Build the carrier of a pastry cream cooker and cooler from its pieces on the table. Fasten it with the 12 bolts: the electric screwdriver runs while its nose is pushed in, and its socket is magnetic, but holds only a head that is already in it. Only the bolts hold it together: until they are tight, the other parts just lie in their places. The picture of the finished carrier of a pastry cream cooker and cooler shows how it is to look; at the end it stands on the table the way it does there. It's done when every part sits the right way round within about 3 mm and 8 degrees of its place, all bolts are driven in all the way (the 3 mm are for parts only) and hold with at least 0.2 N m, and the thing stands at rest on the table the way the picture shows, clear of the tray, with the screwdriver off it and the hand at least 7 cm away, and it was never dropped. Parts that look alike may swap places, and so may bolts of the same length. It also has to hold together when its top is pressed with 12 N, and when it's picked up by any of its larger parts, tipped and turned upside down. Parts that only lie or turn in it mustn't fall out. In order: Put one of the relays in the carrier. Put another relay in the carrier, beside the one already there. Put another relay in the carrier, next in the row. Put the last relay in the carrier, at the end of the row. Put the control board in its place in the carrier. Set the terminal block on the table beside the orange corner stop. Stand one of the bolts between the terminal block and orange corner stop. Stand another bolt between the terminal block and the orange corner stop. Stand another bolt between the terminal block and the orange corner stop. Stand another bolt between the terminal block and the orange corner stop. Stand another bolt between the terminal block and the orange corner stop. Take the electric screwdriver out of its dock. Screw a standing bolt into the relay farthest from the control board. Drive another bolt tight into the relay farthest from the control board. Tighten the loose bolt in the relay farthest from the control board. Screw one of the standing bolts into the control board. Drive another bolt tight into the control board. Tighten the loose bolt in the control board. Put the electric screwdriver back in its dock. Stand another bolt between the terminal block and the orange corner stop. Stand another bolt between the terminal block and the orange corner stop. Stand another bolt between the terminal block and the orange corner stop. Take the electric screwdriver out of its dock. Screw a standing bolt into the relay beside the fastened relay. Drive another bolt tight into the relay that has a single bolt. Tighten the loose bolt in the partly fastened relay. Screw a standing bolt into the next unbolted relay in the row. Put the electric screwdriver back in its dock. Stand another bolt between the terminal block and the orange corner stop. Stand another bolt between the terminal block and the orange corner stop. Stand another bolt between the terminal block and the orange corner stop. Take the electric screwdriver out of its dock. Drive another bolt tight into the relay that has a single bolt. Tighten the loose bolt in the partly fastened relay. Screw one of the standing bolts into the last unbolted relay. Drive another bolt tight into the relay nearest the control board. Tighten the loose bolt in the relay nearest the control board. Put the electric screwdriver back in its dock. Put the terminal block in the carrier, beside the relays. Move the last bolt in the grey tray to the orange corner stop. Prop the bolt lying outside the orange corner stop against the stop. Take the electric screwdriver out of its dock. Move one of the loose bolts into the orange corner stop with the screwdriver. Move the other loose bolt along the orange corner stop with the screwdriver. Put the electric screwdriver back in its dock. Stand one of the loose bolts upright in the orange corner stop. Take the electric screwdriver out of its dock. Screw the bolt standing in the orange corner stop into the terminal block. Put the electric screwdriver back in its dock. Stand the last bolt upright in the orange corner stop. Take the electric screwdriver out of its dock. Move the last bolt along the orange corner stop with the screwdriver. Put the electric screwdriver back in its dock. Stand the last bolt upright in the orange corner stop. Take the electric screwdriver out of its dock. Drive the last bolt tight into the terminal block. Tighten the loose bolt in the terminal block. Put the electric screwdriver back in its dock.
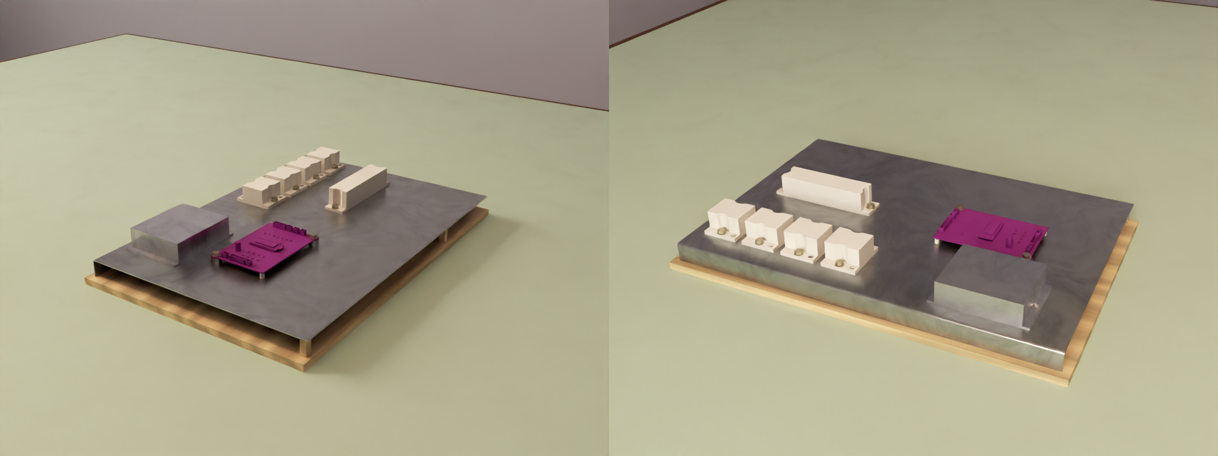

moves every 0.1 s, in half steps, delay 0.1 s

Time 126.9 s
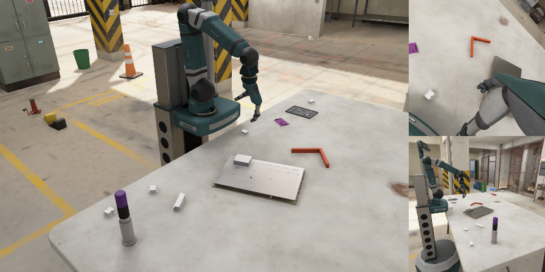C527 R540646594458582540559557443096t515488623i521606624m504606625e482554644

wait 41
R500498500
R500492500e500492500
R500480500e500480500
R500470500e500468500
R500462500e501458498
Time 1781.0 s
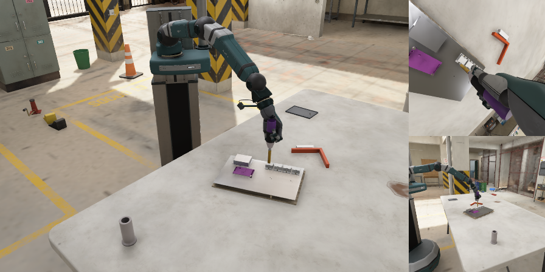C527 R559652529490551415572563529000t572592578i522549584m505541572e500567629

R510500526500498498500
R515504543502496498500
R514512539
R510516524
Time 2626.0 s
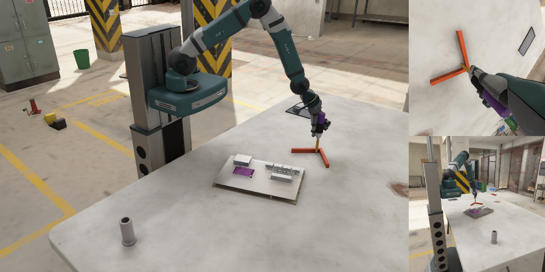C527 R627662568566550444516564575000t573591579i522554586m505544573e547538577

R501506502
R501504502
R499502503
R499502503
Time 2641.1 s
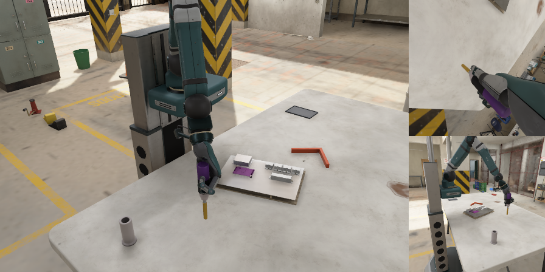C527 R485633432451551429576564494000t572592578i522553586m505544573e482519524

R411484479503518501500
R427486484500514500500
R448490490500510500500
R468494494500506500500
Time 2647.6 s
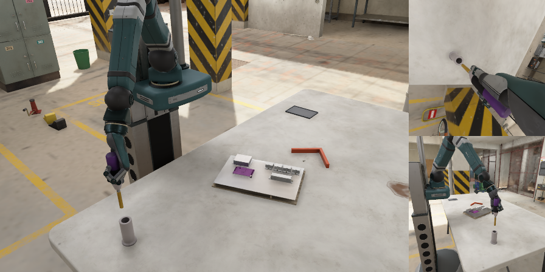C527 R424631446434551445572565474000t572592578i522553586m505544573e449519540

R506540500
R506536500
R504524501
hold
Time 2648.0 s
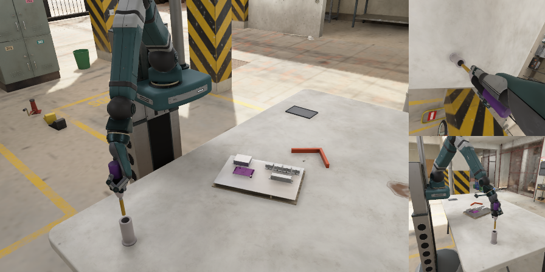C527 R424638446434551445572565474000t572592578i522553586m505544573e448522536

hold
R504498501
hold
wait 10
R502502499
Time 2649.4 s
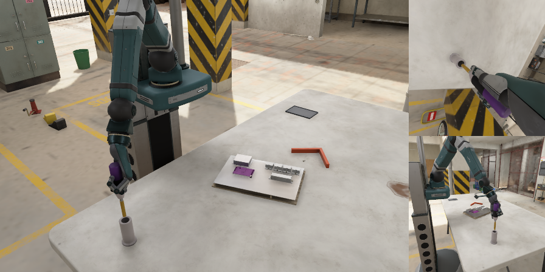C527 R425639446434551445572564474000t572592578i522553586m505544573e448523536

R502506499
R502508499502500499500
R502508499
R502508499
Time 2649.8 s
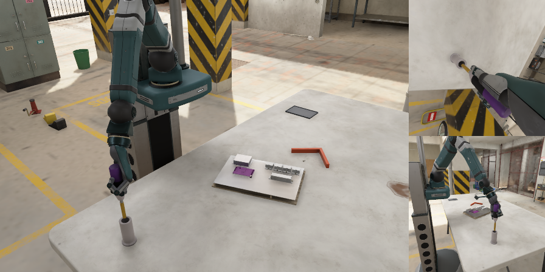C527 R424640446434551445572565474000t572592578i522553586m505544573e448524534

R502508499
R504508501
R504508501
R502508501
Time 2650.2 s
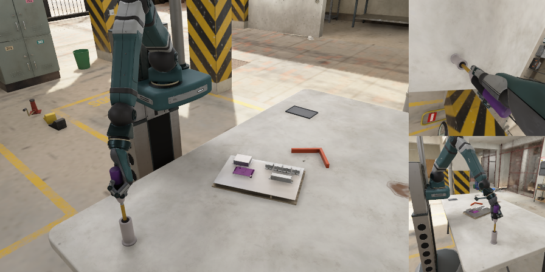C527 R425643446434551445572565474000t572592578i522553586m505544573e448525533

R502508501
R502506501
hold
hold
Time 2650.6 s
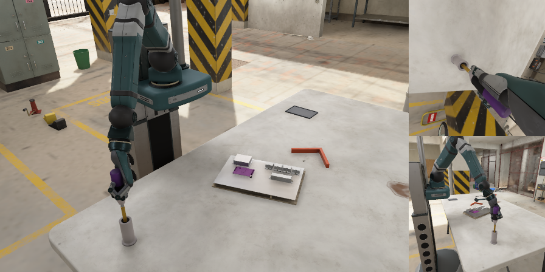C527 R424644446434551445572565474000t572592578i522553586m505544573e448526533

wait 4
R502500501
R504512501
R504526501
R504532499
R502532501
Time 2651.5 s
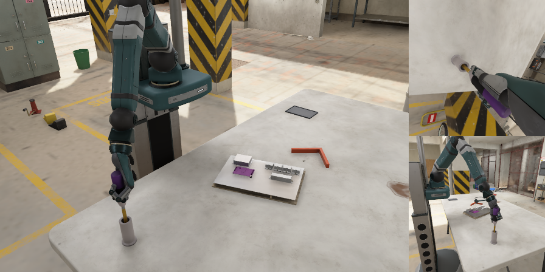C527 R425648446434551445572565474000t572592578i522553586m505544573e447529530

R504532501
R504532501
R504530501
R504524501
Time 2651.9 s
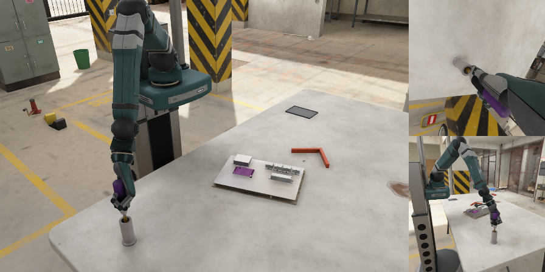C527 R425655446434551445572565474000t572592578i522553586m505544573e447534526

R504514501
hold
hold
hold
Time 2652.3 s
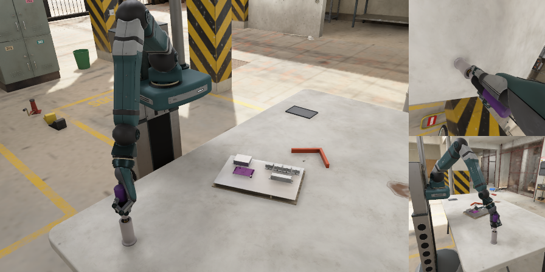C527 R425658446434551445572565474000t572592578i522553586m505544573e447535525

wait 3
R502500499
R502504499
R500508500
R502510501
R502510501
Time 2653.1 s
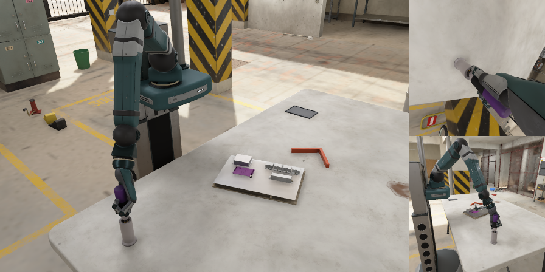C527 R425659446434551445572565474000t572592578i522553586m505544573e446536524

R502510501
R502510499
R502510499
R502508501
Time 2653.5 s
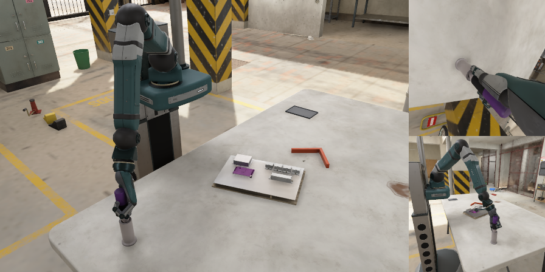C527 R425662446434551445572565474000t572592578i522553586m505544573e446538523

R502506501
Ri500497495
hold
R500500500500500500500m501501494
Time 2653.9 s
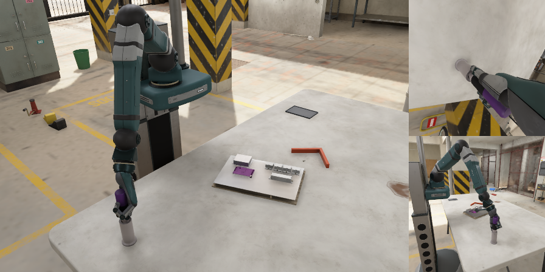C527 R425662446434552445572565475000t572592579i522553586m504543573e446538523

hold
hold
R499500502
hold
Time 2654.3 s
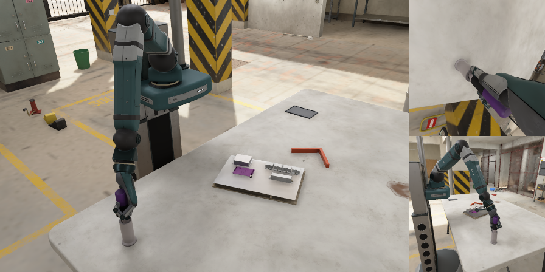C527 R425662446434552445572565475000t572592579i522552586m505543573e446538523

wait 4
Rt495502502i500498499m500501495
R500502500498500501500t508481513i499505515m500502507
Rt507445530i499537530m500522533
Rt486411538i499563525m500563542
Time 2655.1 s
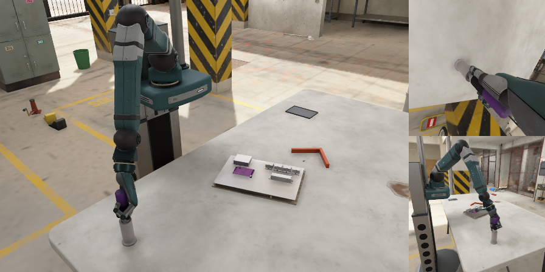C527 R426662446434552445572565475000t579577589i521559602m505545582e447538523

Rt447395523i500570506m499578529
Rt438420504i500540495
Rt452454491i500519492
Rt478481489i500508495m500514494
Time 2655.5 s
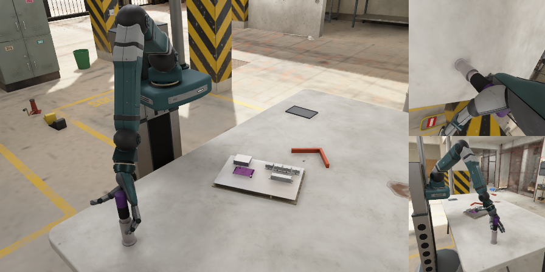C527 R425662446434551445572565475096t529477616i521623611m504619613e446538523

Rt492491493m500509496
Rt500495496
Rt499498498
R501498502t499500498
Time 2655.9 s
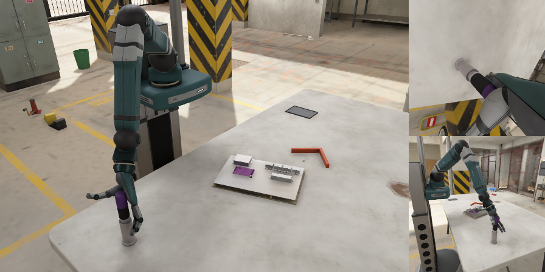C527 R425662446434551445572565474096t517463608i521630607m504630609e446538523

R506494507t497500499
R513488511499500498500t499500499
R516484514499498498500
R518486514500496500500
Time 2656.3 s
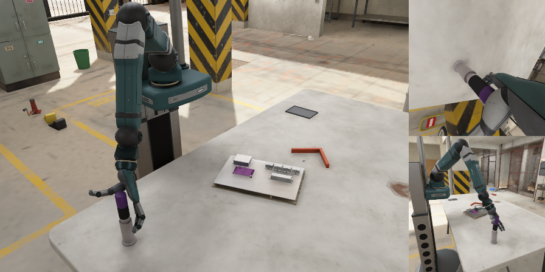C527 R427661448435552445572564474096t515464606i521630607m504630608e447536524

R524480519500494500500
R534472528500494500500
R540468535500492500500
R543468536500492500500
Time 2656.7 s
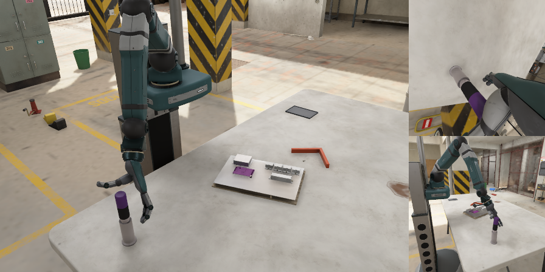C527 R433656453437552442573564477096t515464606i521630607m504630608e450531528

R540468535500492500500
R538468533500492500500
R532474529500494500500
R524480521500494500500
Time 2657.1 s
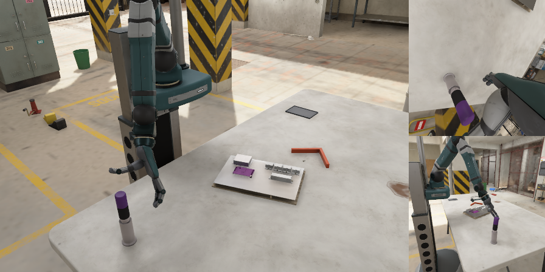C527 R442648460441551438574564482096t515464606i521630607m504630608e454523535

R513488511
hold
hold
hold
hold
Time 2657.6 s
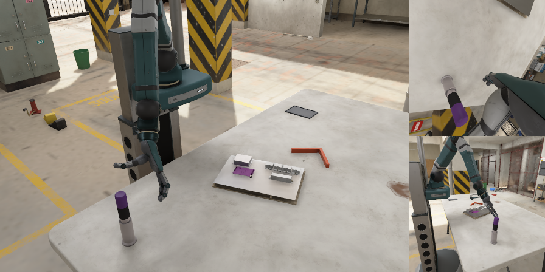C527 R445646462442551437575564483096t515464606i521630607m504630608e456520538

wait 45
E503501
E517504
E544510
E576518
E608525
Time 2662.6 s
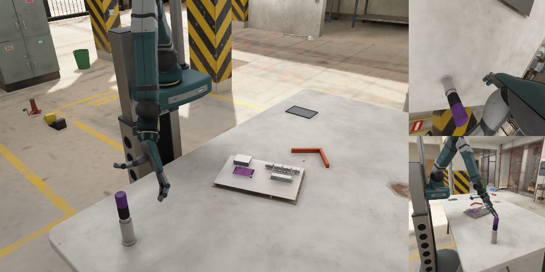C527 R445646462442551437575564483096t515464606i521630607m504630608e456520538

E632531
E647535
E652536
E645534
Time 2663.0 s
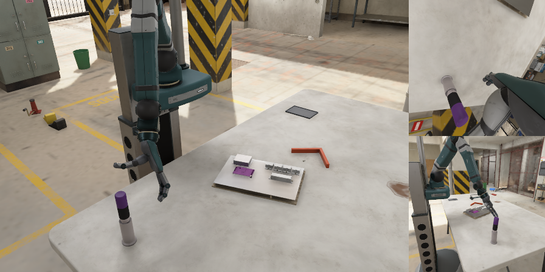C527 R445646462442551437575564483096t515464606i521630607m504630608e456520538

E628530
E602524
E568516
hold
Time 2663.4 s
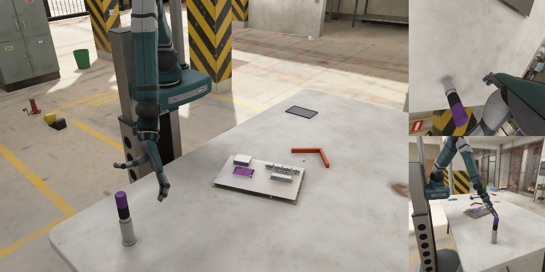C527 R445646462442551437575564483096t515464606i521630607m504630608e456520538

hold
hold
hold
hold
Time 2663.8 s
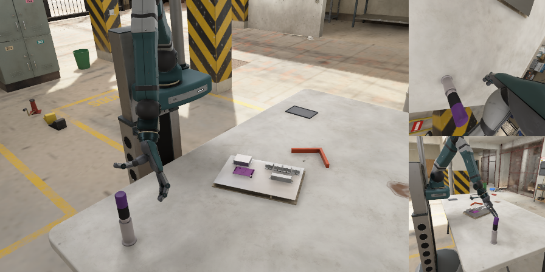C527 R445646462442551437575564483096t515464606i521630607m504630608e456520538

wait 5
Rt500505505i500493506m500493506
Rt500512510i500488510m500488510
Ri500488510m500488510
Rt500510507i500488509m500487509
Rt500506504i500487508m500487508
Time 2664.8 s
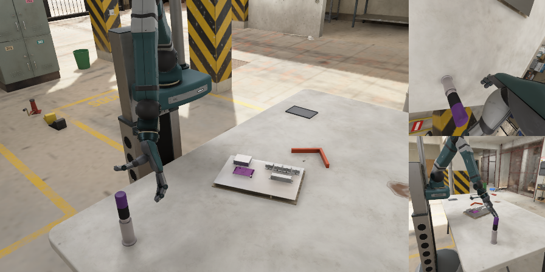C527 R445646462442551437575564483096t515473614i521620615m504621617e456520538

Rt500504502i500487507m500487506
Rt500504502i500487505m500487503
Rt500504502i500488503m500488501
Rt500507504m500494500
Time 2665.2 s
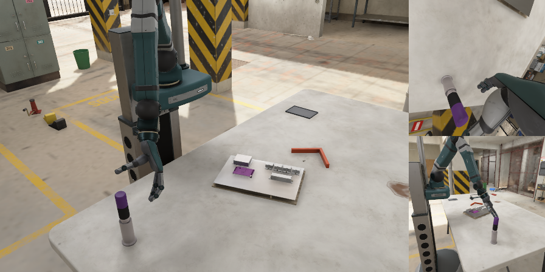C527 R445646462442551437575564483096t515480619i521604624m504603625e456520538

Rt500508504i500493500m500494500
Rt500511504i500496500m500496500
Rt500512502i500497500
Rt500509501
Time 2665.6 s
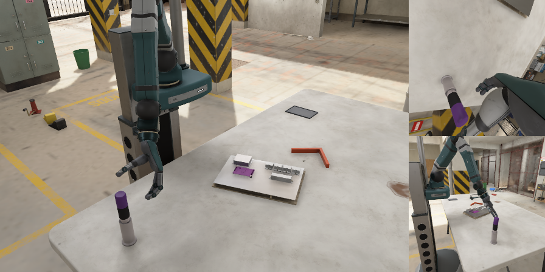C527 R445646462442551437575564483090t515490623i521595625m504596625e456520538

Rt500505501
Rt500506501i500496500m500497500
Rt500503500i501500500m500499500
Ri500501500
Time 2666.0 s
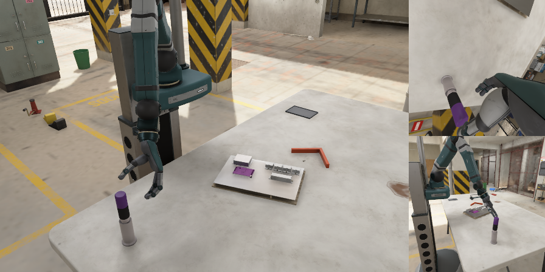C527 R445646462442551437575564483078t515500625i521593625m504593625e456520538

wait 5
Rt500501500i500499501
Rt500512499i498492502m500490499
Rt503534486i496473503m500470488
Rt505542467i497460500m501453465
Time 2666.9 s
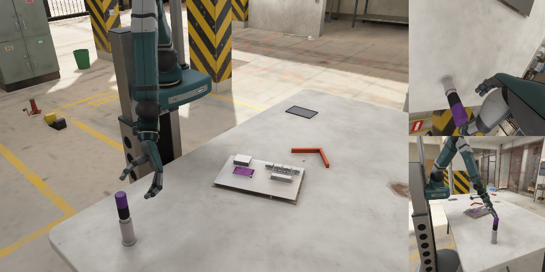C527 R445646462442551437575564483069t516506624i520590627m504589624e456520538

Rt505532459i498464498m502461457
Ri500477496m502479466
Rt501503486i500492498m501495484
Rt500501495i500495499m500498493
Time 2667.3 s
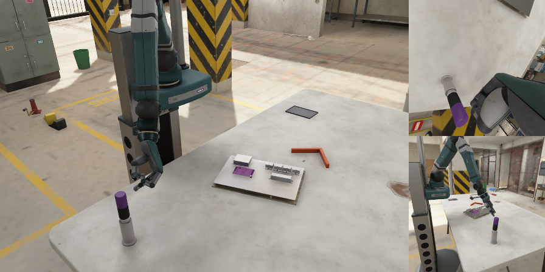C527 R445646462442551437575564483000t521544583i517550625m506544580e456520538

Rt500500497i500497499m500500495
Ri500498499m500500496
hold
Rm500500499
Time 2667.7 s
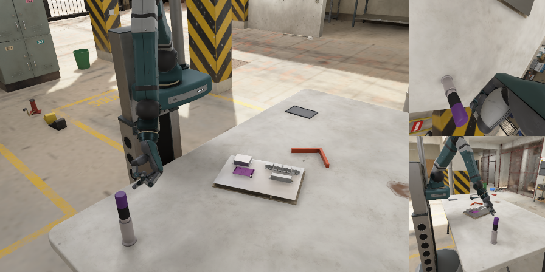C527 R445646462442551437575564483000t521544581i518546624m506544575e456520538

R504500500i500502501
R527504503500500496500i500502501
R553510503498502489500
R577514508496502486500
R590516511496502481500
